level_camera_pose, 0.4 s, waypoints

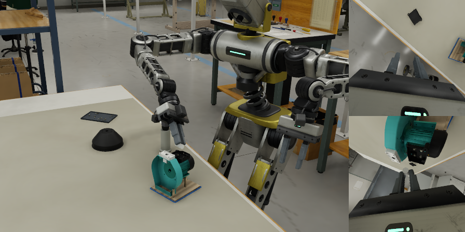R 21 550 1128, 24 62 -75, 60 51 61, 14. L 329 531 965, -19 97 -18, -79 -4 61, 37. Base. Camera 724, 0 38 93, 100 -1 0
R505637532524562425560551561014 L582633491481597482421496561037 B500500500

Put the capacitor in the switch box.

R505637532524562425560551561009 L586633488493598480406500533037
